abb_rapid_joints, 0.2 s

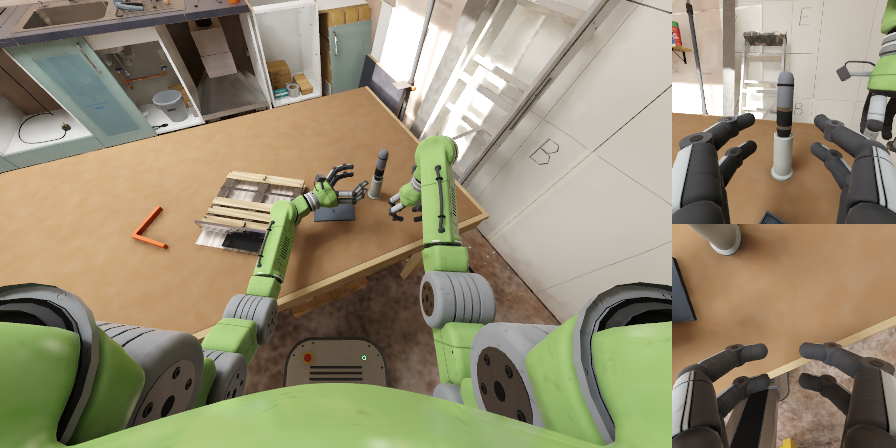R joints 3 -17 94 31 51 -135 139, 510 -224 850, 2 0 -100, -4 -100 0, 30, tips 18 -23 131, 18 23 131, -18 23 131, -18 -23 131. L joints -7 -1 33 58 111 -62 14, 624 -68 894, 50 -86 7, -86 -50 1, 65, tips 18 41 147, 18 -40 146, -18 -41 147, -18 41 146. Torso joints 624. Base. Head 0 58. Camera 102 0 1456, 53 0 -85, 0 -100 0
T_ROB_R: MoveAbsJ [3.4,-17.3,93.6,31.5,50.6,-135.4,139.4], vmax, fine, tool0;
T_ROB_R: g_MoveTo 30.2;
T_ROB_R: Set_thumb [18.4,-23.2,130.8];
T_ROB_R: Set_index [18.4,23.0,130.5];
T_ROB_R: Set_middle [-18.4,23.2,130.6];
T_ROB_R: Set_ring [-18.4,-22.9,130.5];
T_ROB_L: MoveAbsJ [-6.7,-1.4,32.9,58.0,111.5,-62.1,14.4], vmax, fine, tool0;
T_ROB_L: g_MoveTo 65.3;
T_ROB_L: Set_thumb [18.3,41.0,146.8];
T_ROB_L: Set_index [18.4,-40.3,146.1];
T_ROB_L: Set_middle [-18.4,-40.7,146.9];
T_ROB_L: Set_ring [-18.4,40.6,146.3];
Set_torso [623.7];
Set_base [0.0,0.0,0.0];
Set_head [0.0,57.9];

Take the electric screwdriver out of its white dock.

T_ROB_R: Set_thumb [18.4,-22.4,130.8];
T_ROB_R: Set_index [18.4,23.1,130.4];
T_ROB_R: Set_middle [-18.4,23.3,130.5];
T_ROB_R: Set_ring [-18.4,-23.4,130.5];
T_ROB_L: MoveAbsJ [-6.8,-1.4,33.1,58.1,111.0,-62.0,14.7], vmax, fine, tool0;
T_ROB_L: g_MoveTo 65.7;
T_ROB_L: Set_index [18.4,-40.0,146.0];
T_ROB_L: Set_middle [-18.4,-40.6,147.0];
T_ROB_L: Set_ring [-18.4,40.9,146.3];
